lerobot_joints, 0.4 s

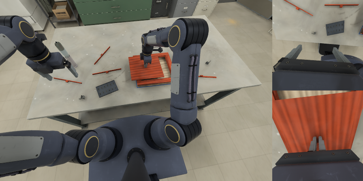R joints -15 49 -15 80 -10 54 102, 554 -165 67, 0 0 -100, -100 2 0, 8. L joints -12 1 -11 101 -20 79 5, 372 290 282, 0 0 -100, 0 -100 0, 110. Torso joints 455. Base. Camera 36 -9 689, 45 -7 -89, -16 -99 0
{"right_j1.pos": -15.1, "right_j2.pos": 49.2, "right_j3.pos": -15.4, "right_j4.pos": 80.4, "right_j5.pos": -10.4, "right_j6.pos": 54.0, "right_j7.pos": 102.2, "right_grip.pos": 7, "left_j1.pos": -11.8, "left_j2.pos": 0.8, "left_j3.pos": -10.7, "left_j4.pos": 101.1, "left_j5.pos": -20.3, "left_j6.pos": 79.2, "left_j7.pos": 5.1, "left_grip.pos": 100, "t1.pos": 455.4, "forward.pos": 0.0, "left.pos": 0.0, "turn_left.pos": 0.0}

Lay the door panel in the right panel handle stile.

{"right_j1.pos": -10.4, "right_j2.pos": 47.0, "right_j3.pos": -16.8, "right_j4.pos": 81.0, "right_j5.pos": -11.2, "right_j6.pos": 54.5, "right_j7.pos": 97.1, "right_grip.pos": 0, "left_j1.pos": -11.8, "left_j2.pos": 0.7, "left_j3.pos": -10.7, "left_j4.pos": 101.2, "left_j5.pos": -20.4, "left_j6.pos": 79.1, "left_j7.pos": 5.1, "left_grip.pos": 100, "t1.pos": 455.5, "forward.pos": -0.1, "left.pos": 0.2, "turn_left.pos": 0.0}
